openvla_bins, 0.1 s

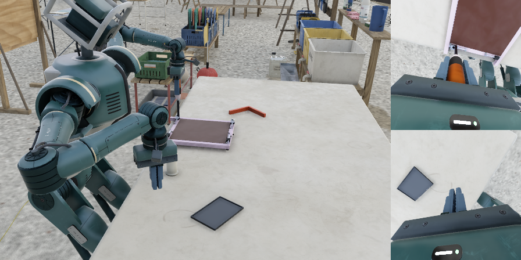R -108 151 1093, 0 91 41, -93 15 -34, 3. L -80 -179 1792, -1 91 41, -15 40 -90, 30. Base. Camera 738, 1 -91 -41

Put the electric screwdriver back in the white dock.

128 128 128 128 128 128 16 128 126 126 128 126 127 0 128 128 128
